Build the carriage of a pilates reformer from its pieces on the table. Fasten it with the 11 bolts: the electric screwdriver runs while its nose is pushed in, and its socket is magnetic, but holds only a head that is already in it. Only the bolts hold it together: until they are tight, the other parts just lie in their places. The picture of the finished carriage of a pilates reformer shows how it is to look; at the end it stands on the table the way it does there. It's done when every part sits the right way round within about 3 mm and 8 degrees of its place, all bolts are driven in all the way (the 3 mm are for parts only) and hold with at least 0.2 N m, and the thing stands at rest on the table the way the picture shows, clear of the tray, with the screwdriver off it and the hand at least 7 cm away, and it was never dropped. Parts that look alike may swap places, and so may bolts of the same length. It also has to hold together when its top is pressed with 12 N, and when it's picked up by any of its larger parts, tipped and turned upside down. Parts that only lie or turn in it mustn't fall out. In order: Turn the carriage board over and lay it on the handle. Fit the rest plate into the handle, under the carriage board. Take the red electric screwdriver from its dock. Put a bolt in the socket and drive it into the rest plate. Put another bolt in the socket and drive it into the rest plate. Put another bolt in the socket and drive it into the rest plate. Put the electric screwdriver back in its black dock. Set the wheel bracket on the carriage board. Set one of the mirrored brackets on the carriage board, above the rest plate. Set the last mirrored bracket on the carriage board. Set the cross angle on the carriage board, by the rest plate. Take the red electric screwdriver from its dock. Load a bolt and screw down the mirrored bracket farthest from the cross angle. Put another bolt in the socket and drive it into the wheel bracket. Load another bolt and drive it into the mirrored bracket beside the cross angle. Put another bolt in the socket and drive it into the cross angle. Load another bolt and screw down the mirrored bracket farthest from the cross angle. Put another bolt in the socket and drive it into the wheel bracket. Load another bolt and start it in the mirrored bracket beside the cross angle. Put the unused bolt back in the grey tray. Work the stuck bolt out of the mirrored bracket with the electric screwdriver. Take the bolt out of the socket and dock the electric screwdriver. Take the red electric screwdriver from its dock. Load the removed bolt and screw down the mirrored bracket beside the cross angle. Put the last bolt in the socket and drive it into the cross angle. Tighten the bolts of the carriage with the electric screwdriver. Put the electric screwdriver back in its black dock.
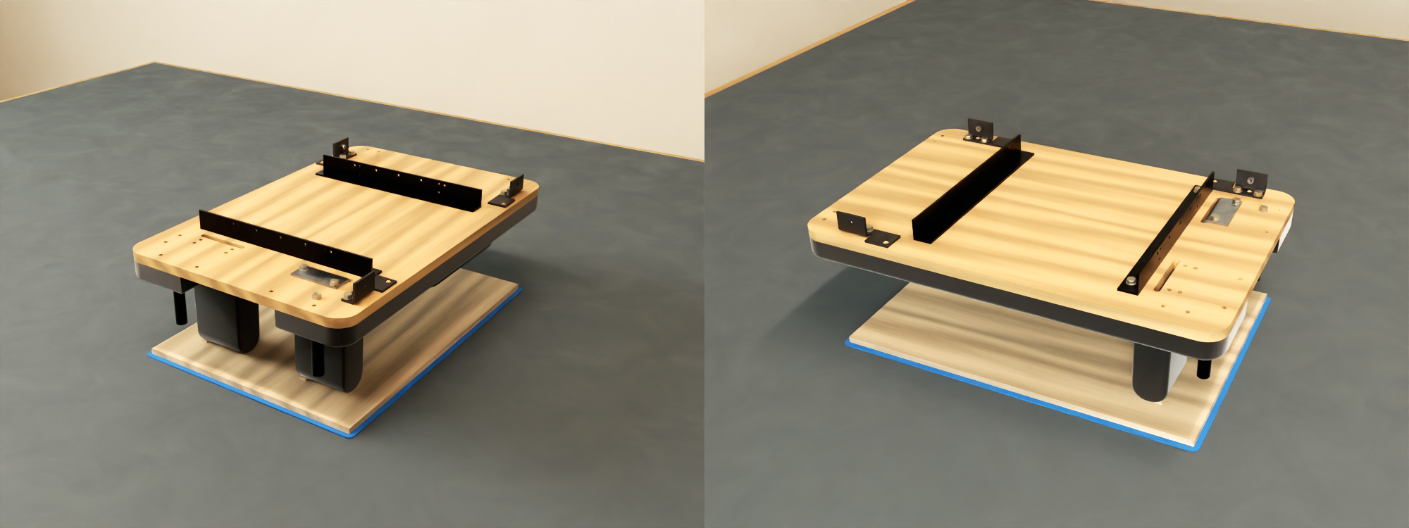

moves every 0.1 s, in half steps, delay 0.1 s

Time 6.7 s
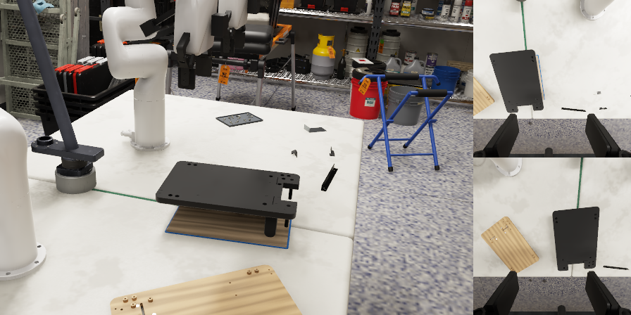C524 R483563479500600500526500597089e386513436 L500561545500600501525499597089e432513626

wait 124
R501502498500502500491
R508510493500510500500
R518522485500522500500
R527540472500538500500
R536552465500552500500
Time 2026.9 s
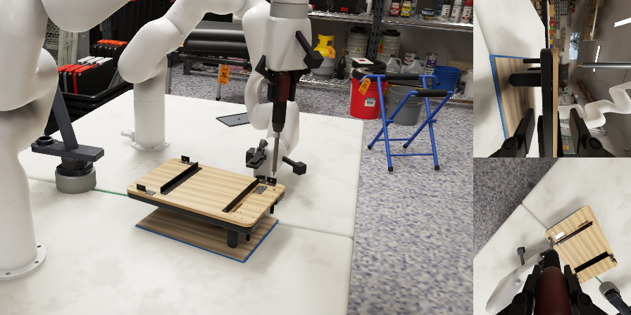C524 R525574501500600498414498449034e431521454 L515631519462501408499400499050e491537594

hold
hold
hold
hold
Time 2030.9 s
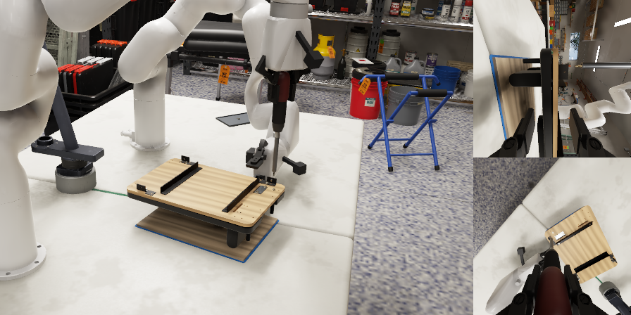C524 R525574501500600498414498449034e431521454 L515631519462501408499400499050e491537594

hold
hold
hold
hold
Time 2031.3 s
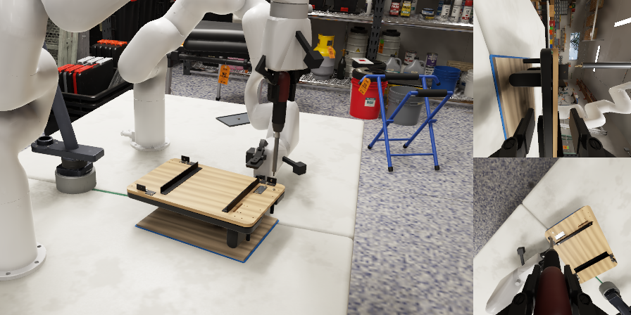C524 R525574501500600498414498449034e431521454 L515631519462501408499400499050e491537594

hold
hold
hold
hold
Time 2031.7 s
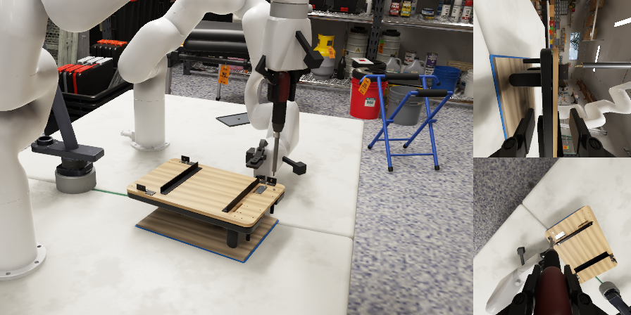C524 R525574501500600498414498449034e431521454 L515631519462501408499400499050e491537594

hold
hold
hold
hold
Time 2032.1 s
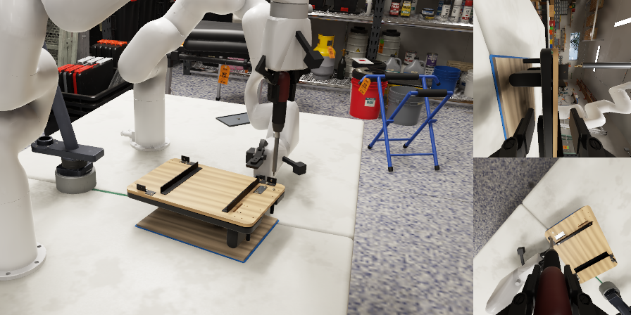C524 R525574501500600498414498449034e431521454 L515631519462501408499400499050e491537594

hold
hold
hold
hold
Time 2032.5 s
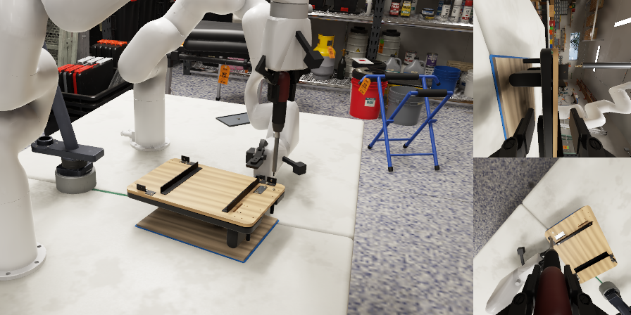C524 R525574501500600498414498449034e431521454 L515631519462501408499400499050e491537594

hold
hold
hold
hold
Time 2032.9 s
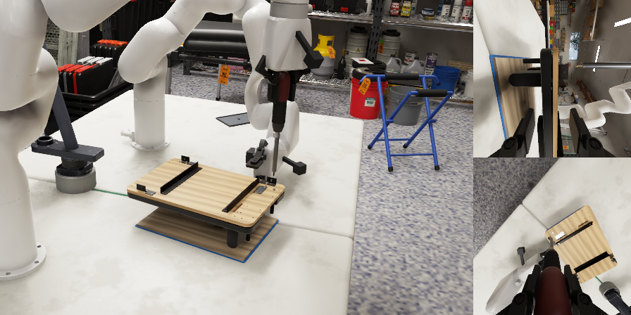C524 R525574501500600498414498449034e431521454 L515631519462501408499400499050e491537594

hold
hold
hold
hold
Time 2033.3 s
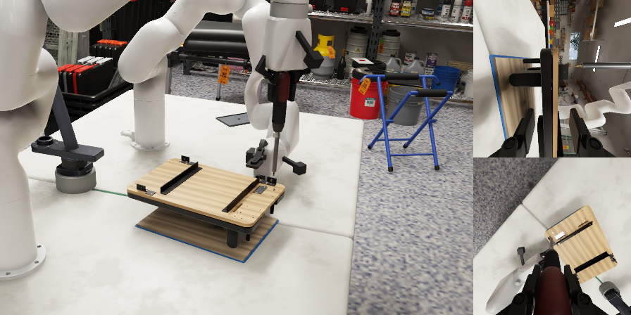C524 R525574501500600498414498449034e431521454 L515631519462501408499400499050e491537594

hold
hold
hold
hold
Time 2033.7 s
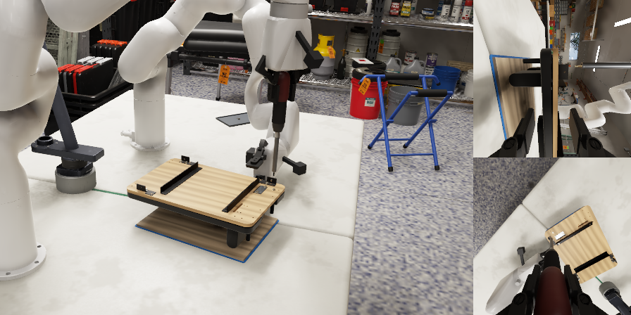C524 R525574501500600498414498449034e431521454 L515631519462501408499400499050e491537594

hold
hold
hold
hold
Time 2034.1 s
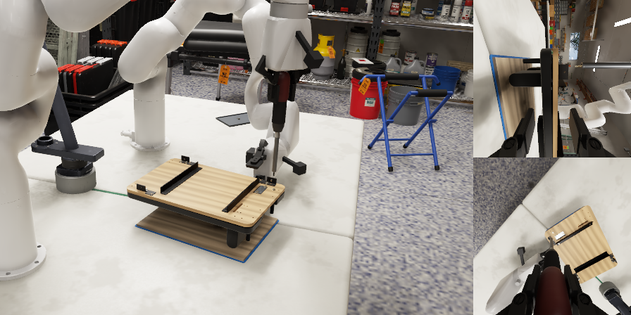C524 R525574501500600498414498449034e431521454 L515631519462501408499400499050e491537594

hold
L500498500
R500490500 L500490500
R500480500 L501480498
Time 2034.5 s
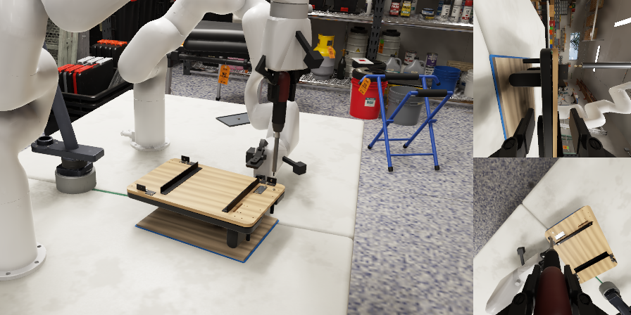C524 R525573501499600498414498449034e431521454 L515630519462501408499400499050e491536594

R499464502 L501466498
R498458503 L500454500
R502462508 L502448501
R505472515 L502444501
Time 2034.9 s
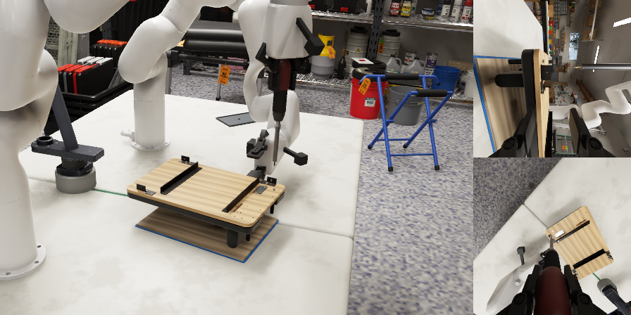C524 R526565502500600498414499449034e433521456 L516620518462501408499400499050e486531596

R505486524502500501500 L500446500
R506492529 L498450499
R507498532 L498462499
R506500533502502501500 L500472500
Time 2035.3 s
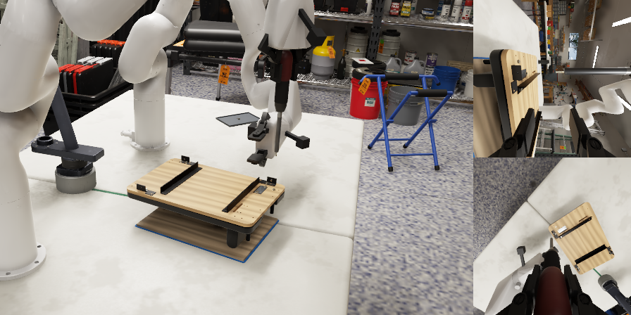C524 R527564507499600498414499449034e437524458 L515611518462501408499400499050e479525598

R506498533 L501486503
R507498532502500501500
R507500532 L500500500
R508500530
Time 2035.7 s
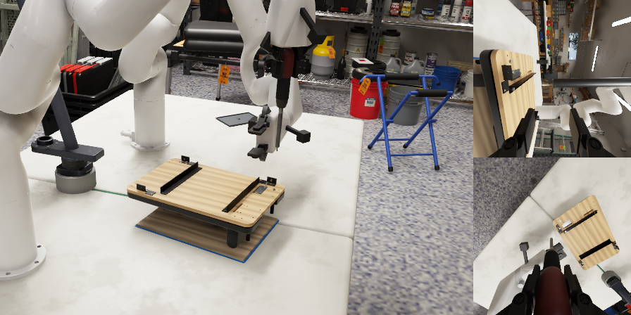C524 R528564514499600500414499450034e441528462 L515610519462501408499400499050e478524599

R506496526502500501500
R504496518
R503498506
hold
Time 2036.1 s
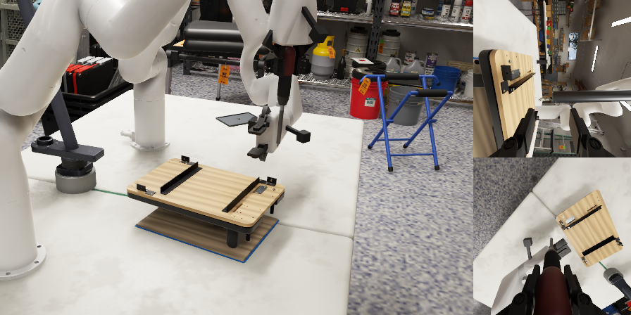C524 R529564518498600500414498450034e444531466 L515609518462501408499400499050e478524599

hold
R500498500
hold
hold
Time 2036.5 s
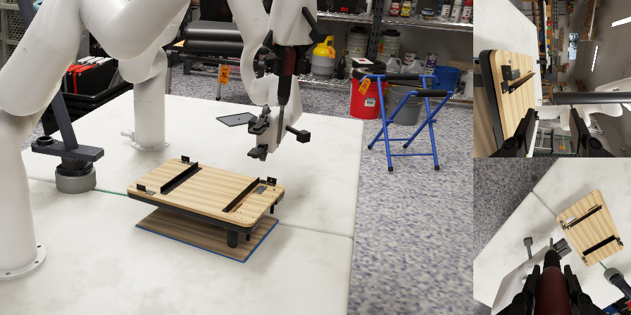C524 R529564518498600500414499450034e444531466 L515609518462501408499400499050e478524599

hold
hold
hold
hold
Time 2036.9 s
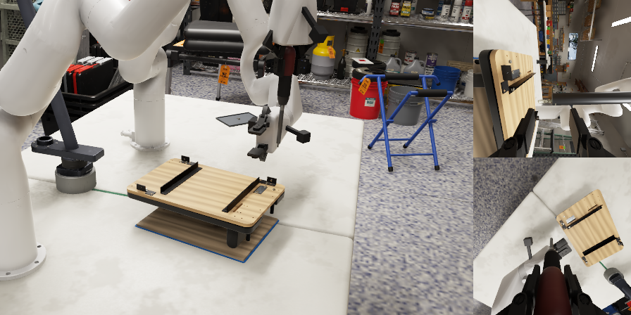C524 R529564518498600500414499450034e444531466 L515609518462501408499400499050e478524599

hold
hold
hold
hold
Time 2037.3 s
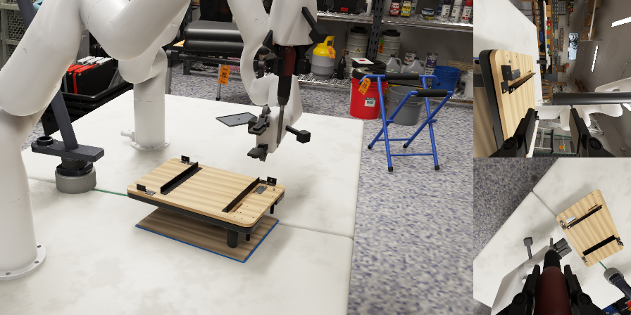C524 R529564518498600500414499450034e444531466 L515609518462501408499400499050e478524599

hold
hold
hold
hold
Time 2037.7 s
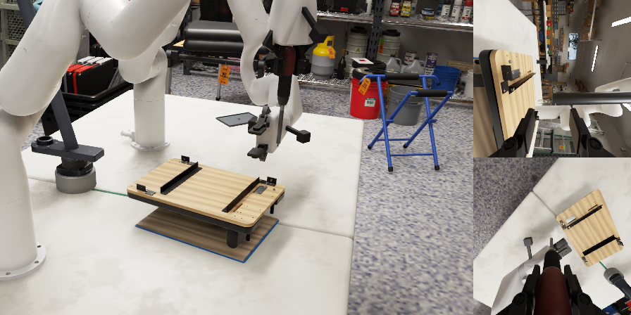C524 R529564518498600500414499450034e444531466 L515609518462501408499400499050e478524599

R500498500500494500500
R500498500500480500500
R501498503500462500500
R501498503500446500500
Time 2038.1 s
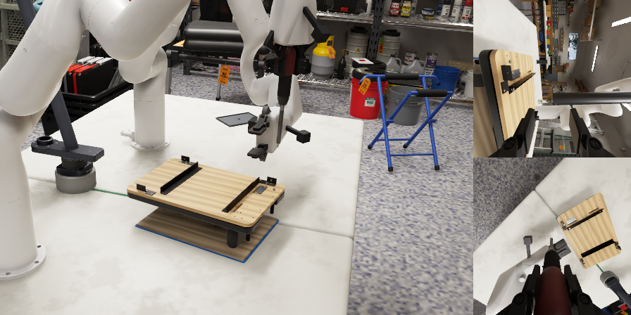C524 R529564518498600500422499438034e445532466 L515609518462501408499400499050e478524599

R501500503500434500500
R502498501500430500500e510508494
R502498501500428500500
R501498503500428500500
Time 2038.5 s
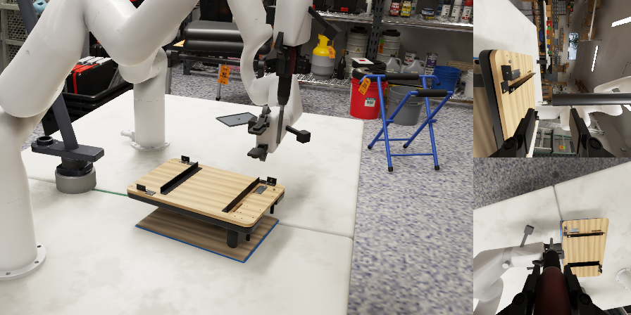C524 R530564518499600499468499405034e446533465 L515609518462501408499400499050e478524599

R500498504500434500500
R500500500500452500500
R500500500500468500500
R500500500500484500500
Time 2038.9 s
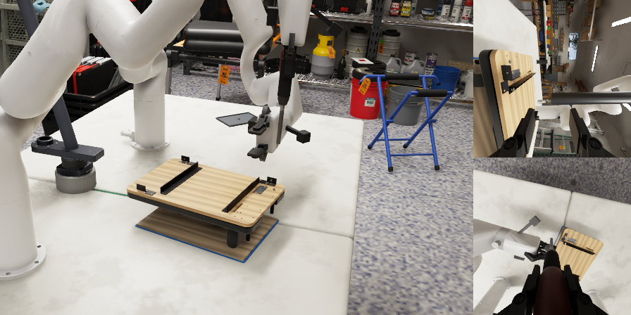C524 R530564518499600499498499400034e447533465 L515609518462501408499400499050e478524599

hold
hold
R500498500
hold
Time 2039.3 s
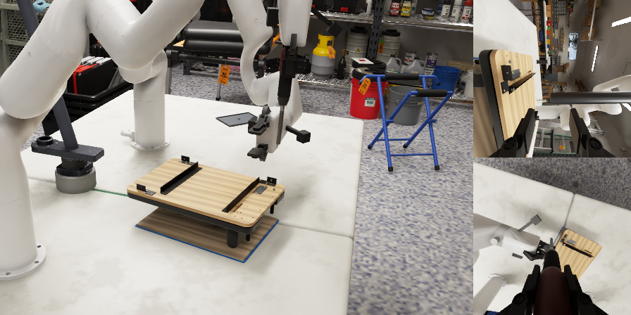C524 R530564518499600499500499400034e447534465 L515609519462501408499400499050e478524599

hold
hold
hold
hold
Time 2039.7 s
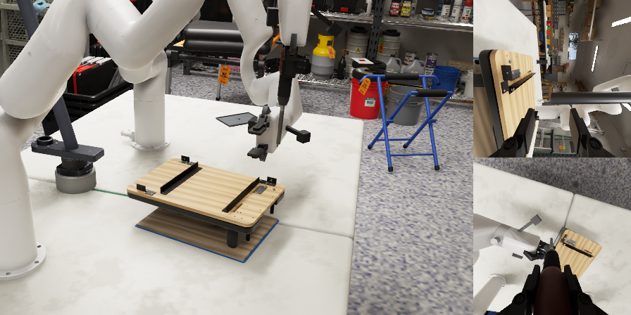C524 R530564518499600499500499400034e447534465 L515609518462501408499400499050e478524599

hold
hold
hold
hold
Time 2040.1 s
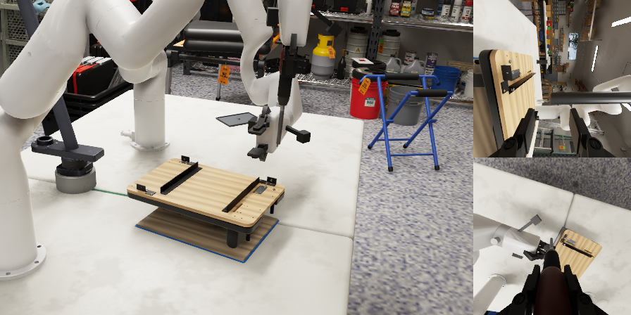C524 R530564518499600499500499400034e447534465 L515609518462501408499400499050e478524599

hold
hold
hold
R500498500500494500500
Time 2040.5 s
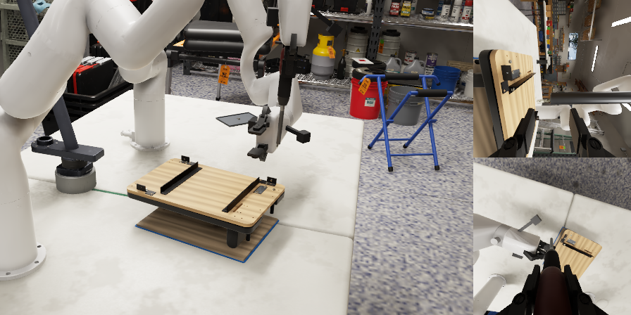C524 R530564518499600499500499400034e447534465 L515609518462501408499400499050e478524599

R500498500500482500500
R499498502500466500500
R499498502500446500500
R499498502500434500500
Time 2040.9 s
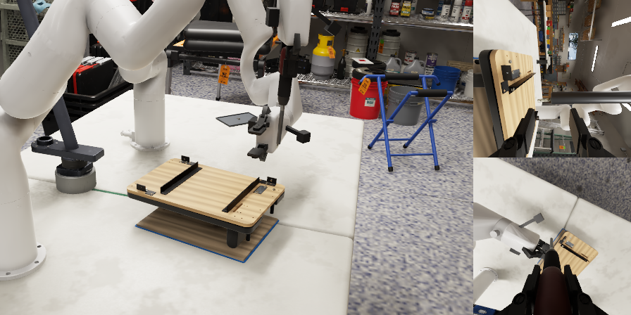C524 R530564518499600498524499403034e447534465 L515609518462501408499400499050e478524599

R499498502500428500500
R499498502500428500500
R499500502500430500500
R498498503500434500500
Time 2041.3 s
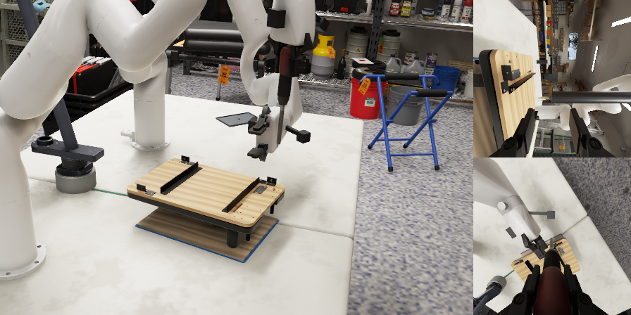C524 R530564519501600498570498429034e447533464 L515609518462501408499400499050e478524599

R498498503500450500500
R499498502500466500500
R500498500500484500500
hold
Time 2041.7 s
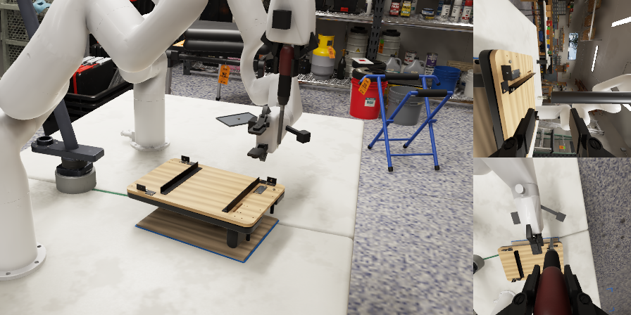C524 R530564519501600499587498450034e447533463 L515609518462501408499400499050e478524599

hold
hold
hold
hold
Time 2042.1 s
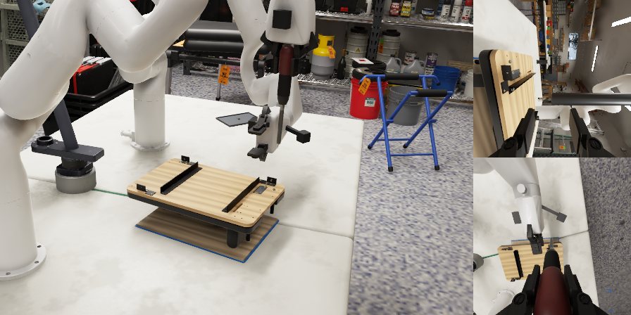C524 R530564519501600499586498450034e447533463 L515609518462501408499400499050e478524599

hold
hold
hold
hold
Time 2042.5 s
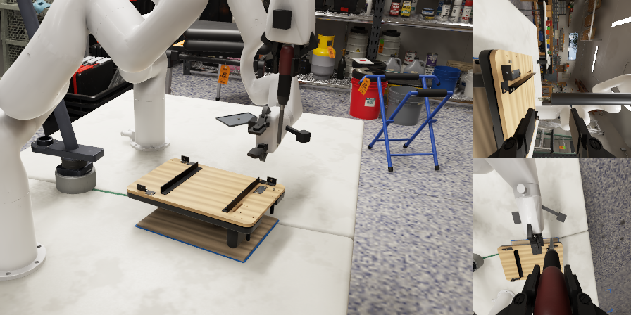C524 R530564519501600499586498450034e447533463 L515609518462501408499400499050e478524599

hold
hold
hold
hold
hold
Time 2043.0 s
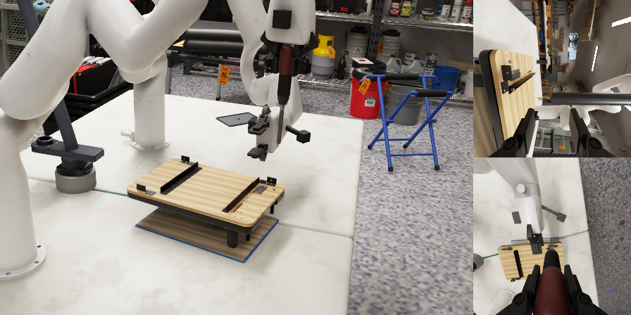C524 R530564519501600499586498450034e447533463 L515609518462501408499400499050e478524599

hold
R498498499500494500500
R498498499500482500500
R498498499500468500500e505504491
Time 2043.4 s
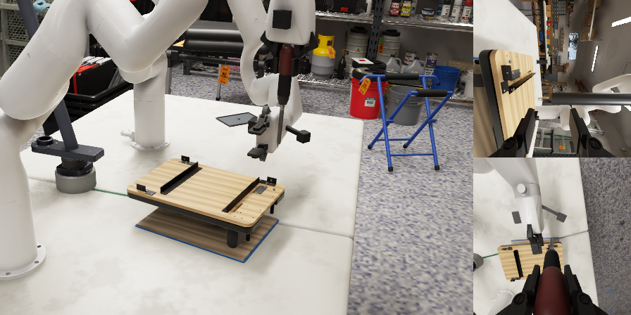C524 R530564519501600498588498453034e447533463 L515609518462501408499400499050e478524599

R497498501500450500500
R498500499500436500500
R497498501500430500500
R497500501500426500500
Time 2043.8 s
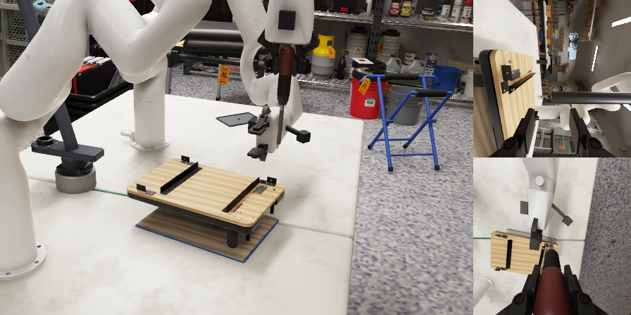C524 R530564519502600499600498491034e448533461 L515609518462501408499400499050e478524599

R497498501500430500500
R497498501500434500500
R498498499499446502500
R498500499499464502500
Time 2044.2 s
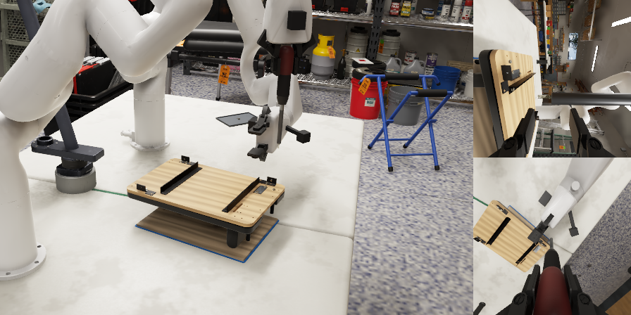C524 R530564519502600500590499543034e448534459 L515609518462501408499400499050e478524599

R497498501500482500500
hold
hold
hold
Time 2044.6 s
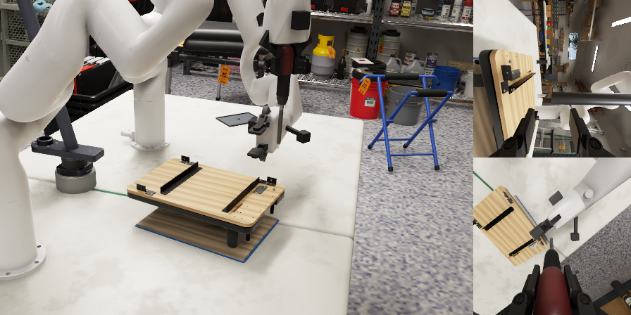C524 R529564519502600500586498550034e448534459 L515609518462501408499400499050e478524599

hold
hold
hold
hold
